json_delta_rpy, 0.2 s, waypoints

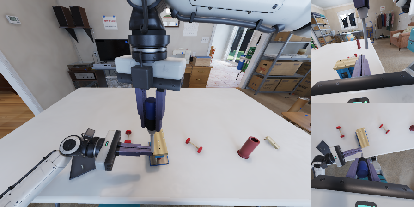R 366 10 297, 0 0 -100, -35 -94 0, 30. L 390 22 134, 5 -98 -19, -100 -5 -1, 2. Base. Camera 159 0 495, 84 0 -54, 0 -100 0

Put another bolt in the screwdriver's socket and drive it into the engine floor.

{"right": {"position": {"x": -7.0, "y": 4.0, "z": 1.0}, "rotation": {"roll": 0.0, "pitch": 0.0, "yaw": 0.9}, "grip": 0.00}, "left": {"position": {"x": -23.8, "y": 2.1, "z": -2.8}, "rotation": {"roll": -4.0, "pitch": 0.0, "yaw": -1.0}, "grip": 0.00}, "base": {"forward": 0.1, "left": 0.0, "turn_left": 0.0}}
